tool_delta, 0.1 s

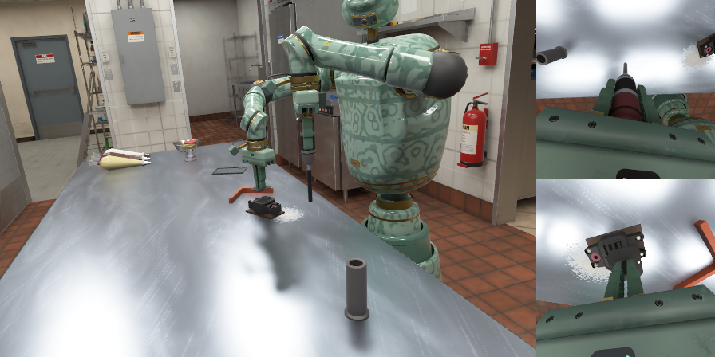R -55 386 1242, 1 100 1, -69 0 72, 7. L 76 188 907, -1 100 0, -2 0 100, 34. Base. Camera 480, -2 28 96, 100 8 0

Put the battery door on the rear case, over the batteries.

R507484513500501497493 L500500499500500500490
